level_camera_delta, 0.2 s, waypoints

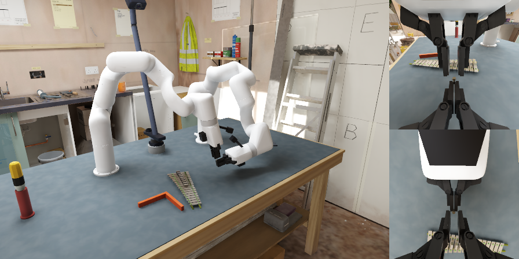R 86 486 1129, 19 98 9, 39 1 -92, 13. L 115 541 1142, -91 19 -38, -39 0 92, 2. Camera 613, -1 31 95, 100 2 0

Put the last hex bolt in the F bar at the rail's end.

L491499495500499500498
